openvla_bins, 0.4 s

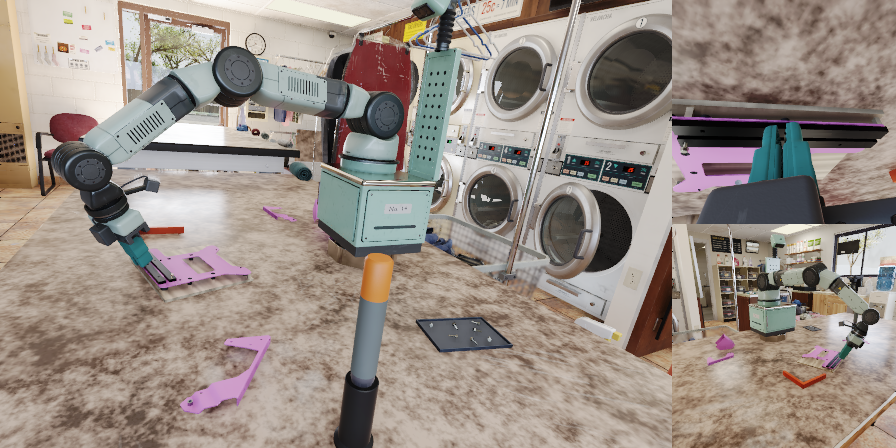R -405 71 768, 11 76 64, -88 -22 42, 6. Camera 371, 10 -95 -28

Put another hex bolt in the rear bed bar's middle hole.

129 130 128 128 128 128 0
